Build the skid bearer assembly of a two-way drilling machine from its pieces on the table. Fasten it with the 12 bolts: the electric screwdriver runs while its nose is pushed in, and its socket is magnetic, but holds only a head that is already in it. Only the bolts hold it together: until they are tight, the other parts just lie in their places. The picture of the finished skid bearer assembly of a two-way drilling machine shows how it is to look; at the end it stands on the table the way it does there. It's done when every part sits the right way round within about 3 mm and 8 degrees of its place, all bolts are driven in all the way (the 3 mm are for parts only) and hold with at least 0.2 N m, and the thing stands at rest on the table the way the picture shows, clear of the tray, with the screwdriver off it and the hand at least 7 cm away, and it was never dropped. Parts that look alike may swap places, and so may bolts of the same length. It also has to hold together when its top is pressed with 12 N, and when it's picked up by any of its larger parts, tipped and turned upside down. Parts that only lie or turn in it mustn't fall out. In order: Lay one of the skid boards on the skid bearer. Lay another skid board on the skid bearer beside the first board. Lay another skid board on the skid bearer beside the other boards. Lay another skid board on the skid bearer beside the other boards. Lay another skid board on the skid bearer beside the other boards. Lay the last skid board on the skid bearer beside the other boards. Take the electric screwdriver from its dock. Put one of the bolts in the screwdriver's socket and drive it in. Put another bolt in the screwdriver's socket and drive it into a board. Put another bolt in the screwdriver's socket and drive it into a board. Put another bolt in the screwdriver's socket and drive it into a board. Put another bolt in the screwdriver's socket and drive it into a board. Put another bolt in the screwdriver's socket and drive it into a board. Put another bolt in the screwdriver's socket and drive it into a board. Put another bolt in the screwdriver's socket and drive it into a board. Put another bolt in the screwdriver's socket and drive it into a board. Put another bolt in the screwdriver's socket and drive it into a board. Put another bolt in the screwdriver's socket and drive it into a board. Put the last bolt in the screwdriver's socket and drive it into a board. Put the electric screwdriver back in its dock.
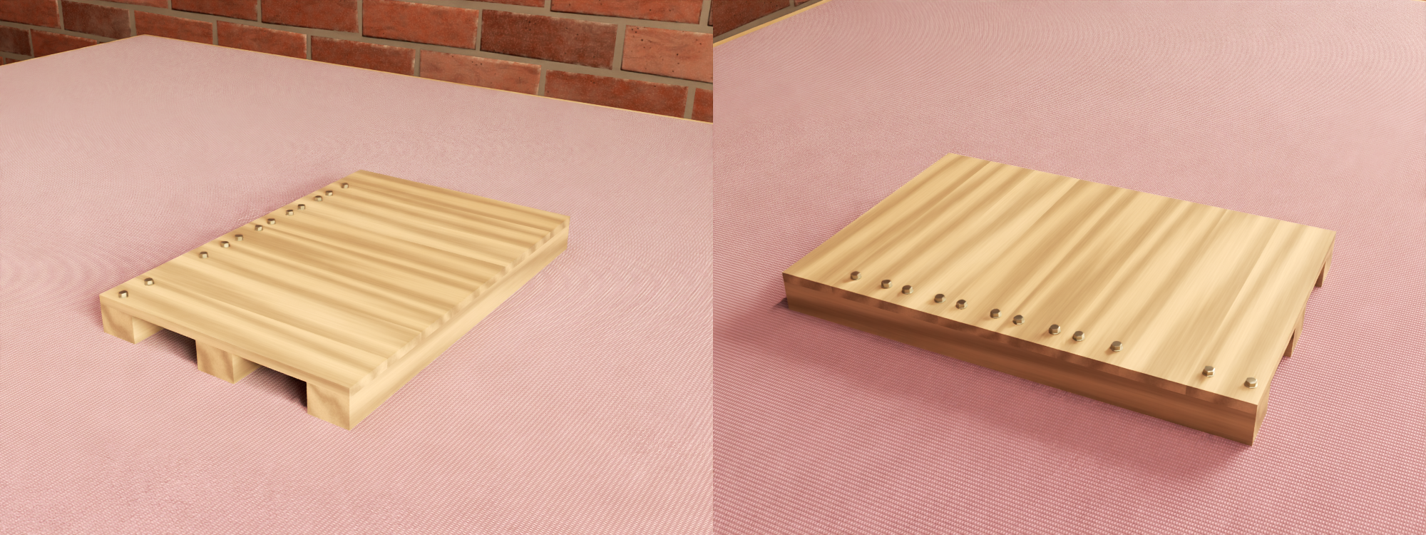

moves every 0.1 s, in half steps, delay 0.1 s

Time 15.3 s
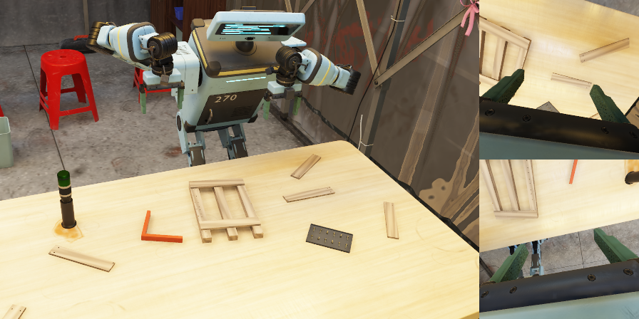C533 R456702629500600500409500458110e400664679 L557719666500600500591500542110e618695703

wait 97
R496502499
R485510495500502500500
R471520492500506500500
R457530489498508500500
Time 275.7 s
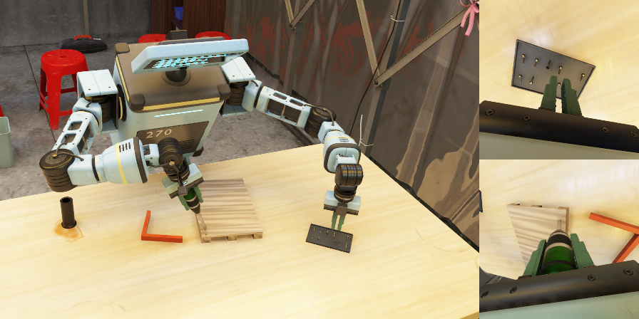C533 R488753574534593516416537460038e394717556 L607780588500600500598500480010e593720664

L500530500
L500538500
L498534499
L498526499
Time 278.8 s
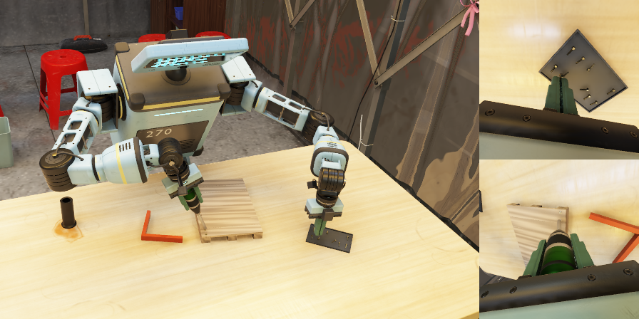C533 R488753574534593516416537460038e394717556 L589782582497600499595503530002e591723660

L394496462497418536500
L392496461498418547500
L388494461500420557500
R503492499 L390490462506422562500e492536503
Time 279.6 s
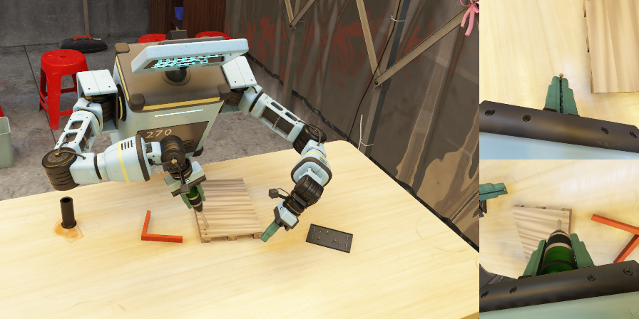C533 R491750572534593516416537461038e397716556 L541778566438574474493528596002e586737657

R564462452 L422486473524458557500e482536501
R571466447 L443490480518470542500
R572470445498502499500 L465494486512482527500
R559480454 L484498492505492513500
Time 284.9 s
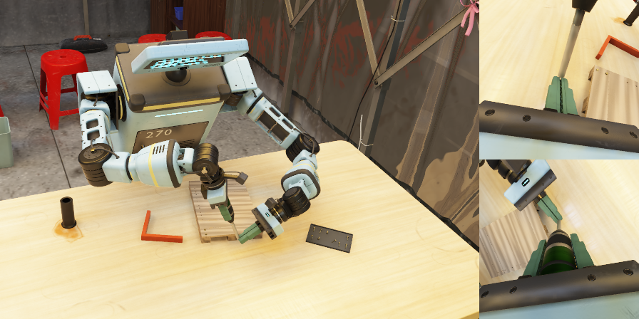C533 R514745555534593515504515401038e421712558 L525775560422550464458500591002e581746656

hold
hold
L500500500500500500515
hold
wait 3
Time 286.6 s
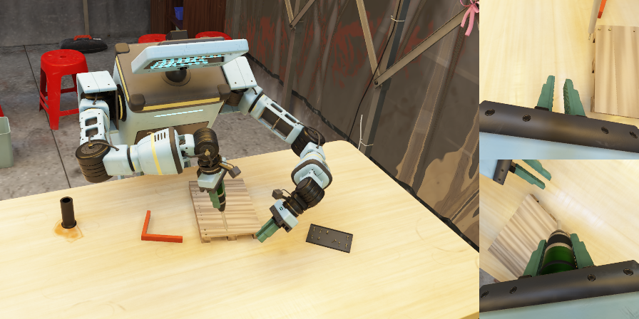C533 R506743571520598507455516412038e421706558 L546775564438574473494530595017e586736656

R464508578501574527500 L597508519483564437500e508450484
R466512573498566523500 L597508519488566440500
R472514555499550517500 L588506519496562447500
R479514536499536511500 L572506516498554457500
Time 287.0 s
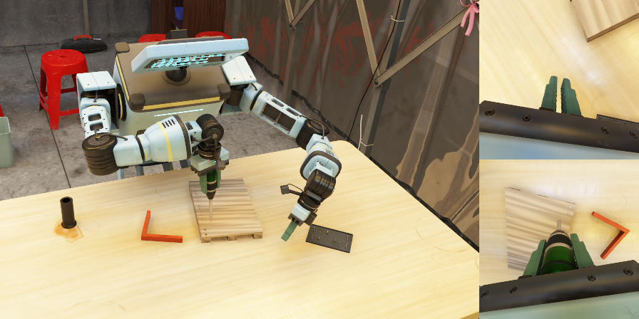C533 R498746587504600501416504447038e425702559 L567777568467593486551530580009e587727653

R487510518499520506500 L549504509500538471500
R496508509 L529504505501522483500
L513502501500510491500
L504500500500504496500
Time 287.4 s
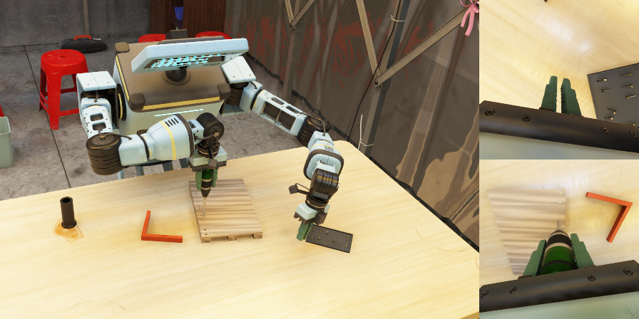C533 R496748591500600500409500458038e426703559 L576778570483598492574518564009e587725652

hold
hold
hold
hold
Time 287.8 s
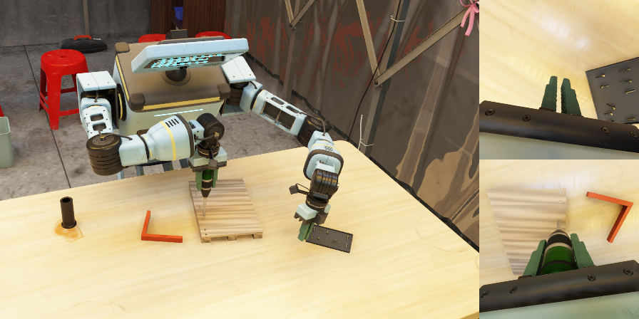C533 R496748591500600500409500457038e426703559 L576778570484598492575517564009e587724652

hold
hold
hold
hold
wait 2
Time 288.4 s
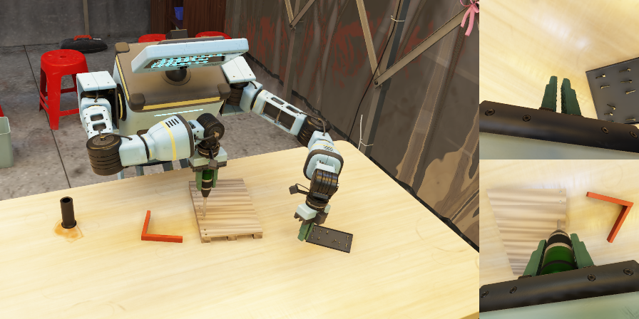C533 R496748591500600500410500457038e426703559 L576778570484598492575517564009e587724652

hold
hold
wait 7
R497500503
R494502508
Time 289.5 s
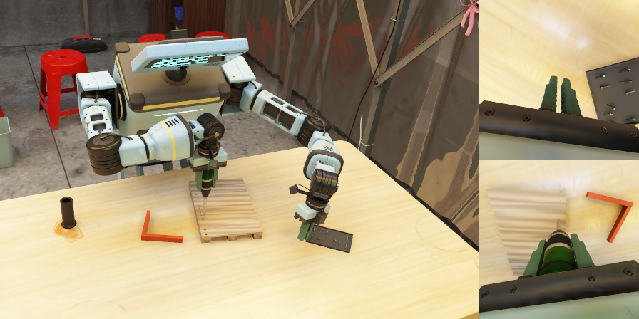C533 R496748590500600500410500457038e426703559 L576778570484598492575517564009e587724652

R493502510
R496502505
R498502499
R498504499
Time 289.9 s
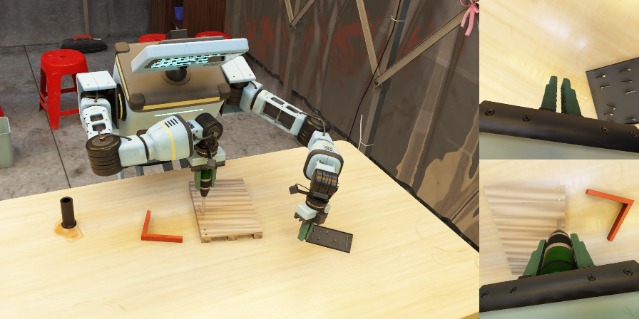C533 R495749592500600500409500457038e426704559 L576778570484598492575517564009e587724652

R500504500
R500504500
hold
hold
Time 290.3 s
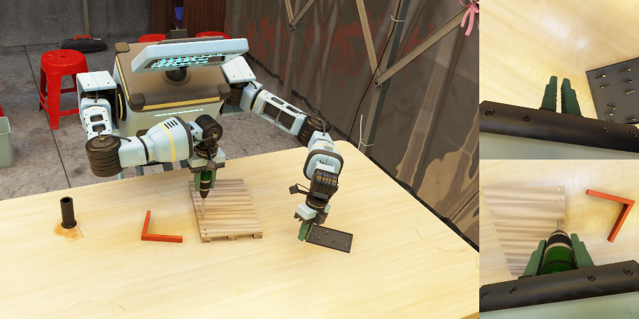C533 R495751592500600500409500457038e426704559 L576778570484598492575517564009e587724652

R500498500
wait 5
L504500502500504500500
R500502500 L516502503499512497500
R502504501 L535502505498526495500
R501506503 L556500508498544490500
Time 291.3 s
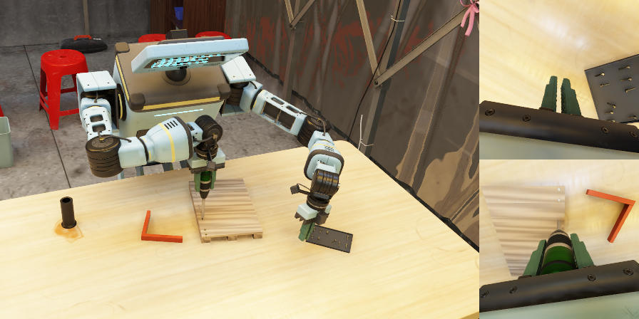C533 R495751592500600500409500457038e426705559 L578778570484598493578517561009e587724652

R499504502 L573500514498560486500
R500504500 L586502518499574484500
R500506500 L591502518500576485500e503480497
R500510500e500502500 L581502515502570486500
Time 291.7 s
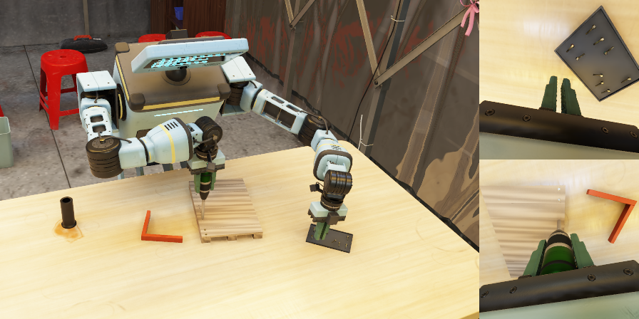C533 R495752592500600500410500457038e426705559 L593778573491600496597509522009e587723652

R500510500 L565502512501556487500
L546500506500538491500
L529504505502522496500
R500508500 L513500501501510498500
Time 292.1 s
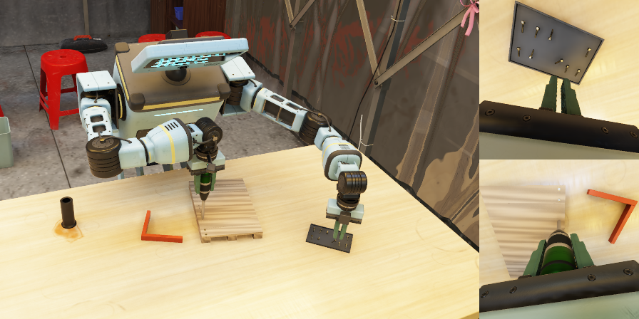C533 R495753592500600500410500457038e426705559 L607779576499600499598501481009e587719650

hold
hold
hold
hold
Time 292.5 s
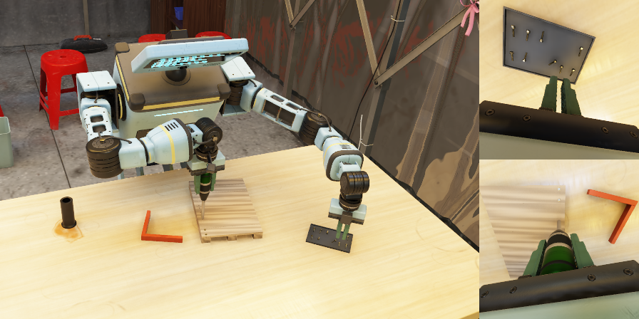C533 R495753592500600500410500457038e426705559 L609779576500600500597500476009e587719650

hold
hold
hold
hold
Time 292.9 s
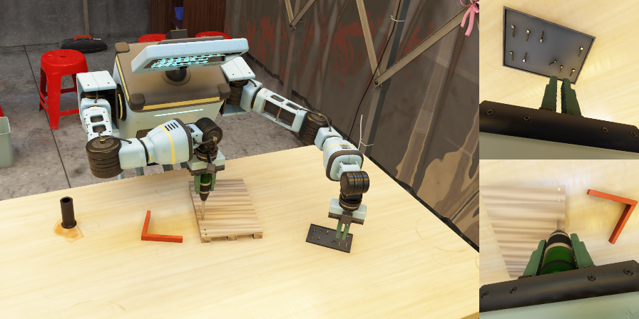C533 R495753592500600500410500457038e426705559 L609779576500600500597500476009e587719650

hold
hold
hold
hold
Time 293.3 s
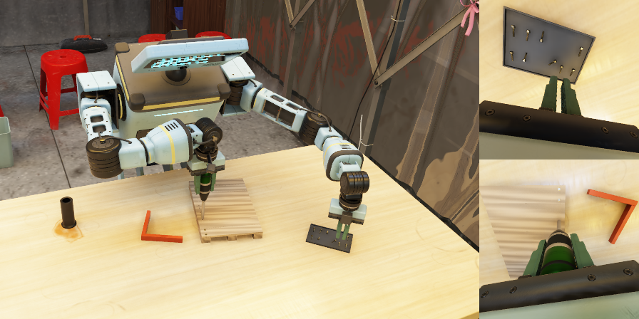C533 R495753592500600500410500457038e426705559 L609779576500600500597500476009e587719650

hold
hold
hold
hold
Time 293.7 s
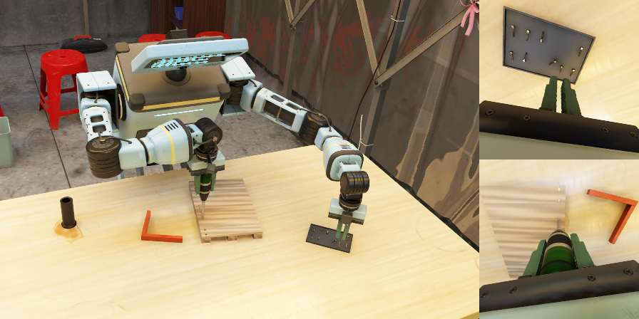C533 R495753592500600500410500457038e426705559 L609779576500600500597500476009e587719650

hold
hold
hold
hold
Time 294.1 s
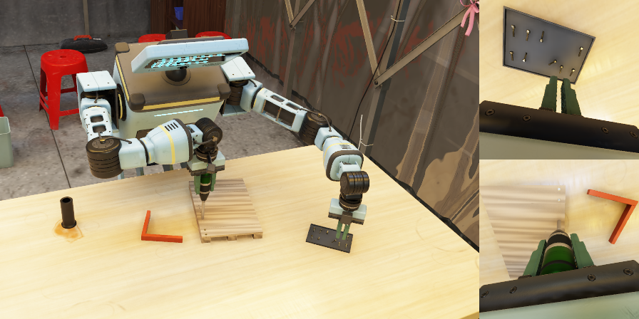C533 R495753592500600500410500457038e426705559 L609779576500600500597500476009e587719650

hold
hold
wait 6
L500506500
R500506500 L500514500
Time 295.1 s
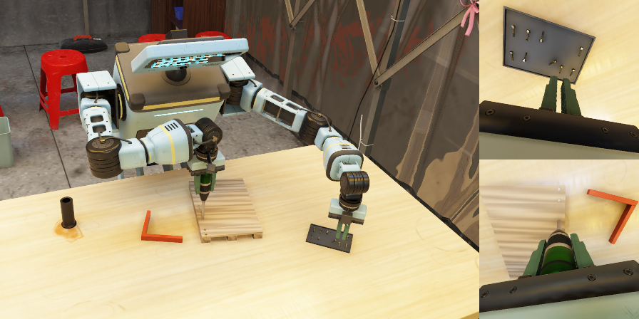C533 R495753592500600500410500457038e426705559 L609779576500600500597500476009e587719650

L502526501
L503536499500498500500
L501538498
R498506499 L500532500
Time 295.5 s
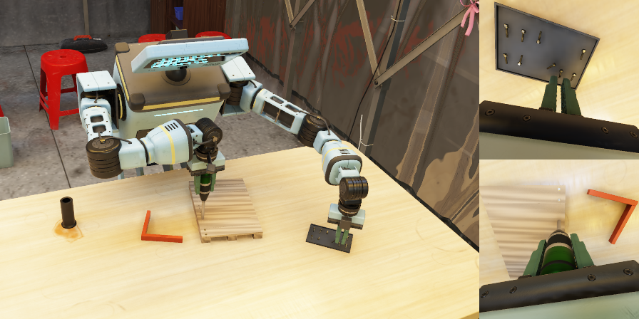C533 R495753592500600500410500457038e426705559 L609785576499600500597501477009e586722650

L502522501
R500506500 L500514500
R500508500 L500506500
hold
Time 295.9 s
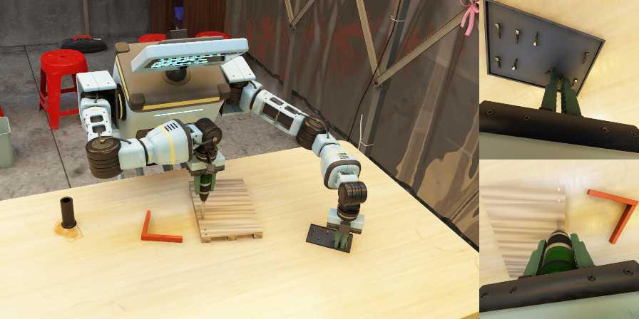C533 R495754592500600500410500457038e426706559 L609789576500600500597500477009e585724649

hold
L500504500500500500491
hold
hold
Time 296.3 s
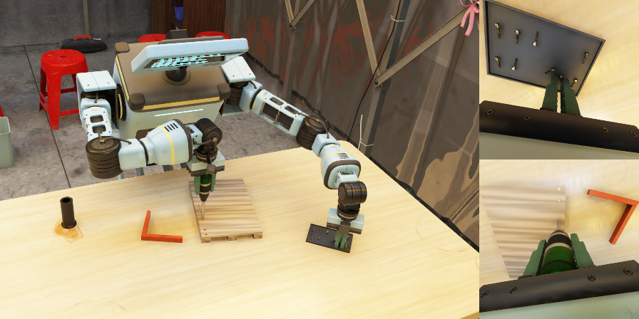C533 R495754592500600500410500457038e425706559 L609789576500600499597500477003e585724649

hold
hold
hold
R500506500
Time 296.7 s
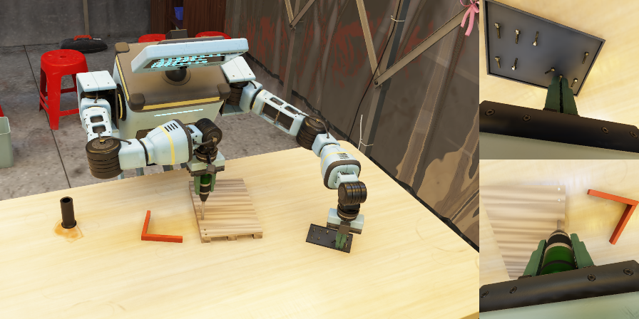C533 R495754592500600500410500456038e425706559 L609789576500600499597500477002e585724649

hold
hold
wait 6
R500502500 L498496499
R498500499502500496500 L496486498500498500500
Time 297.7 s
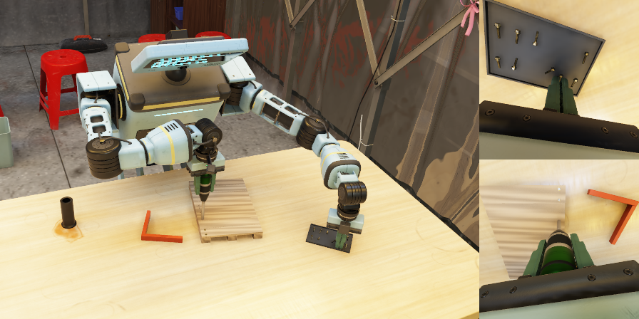C533 R495754592500600500410500457038e426706559 L609789576500600499597500477002e585724649

R489498495505500489500 L486476496500488500500
R480498491509500480500 L469472495500474500500
R474500490512500475500 L449474492500458500500
R470502488513500473500 L430480490501442503500
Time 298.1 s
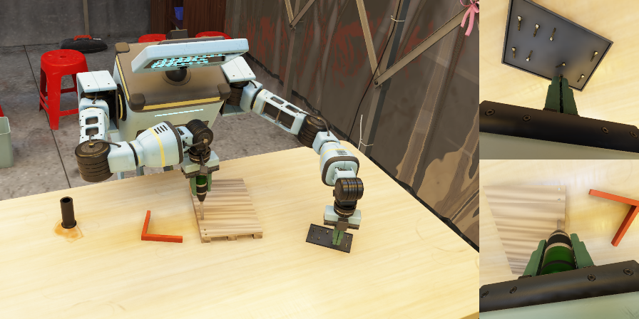C533 R491754590513599506411515458038e414710556 L603783575500600499600500496002e587722651

R471504487515500472500 L410488485500428509500
R473504487514500475500 L400494482498422514500e495506496
R480500491510500483500 L405496480498428519500
R489496495507500490500 L422498484496438522500
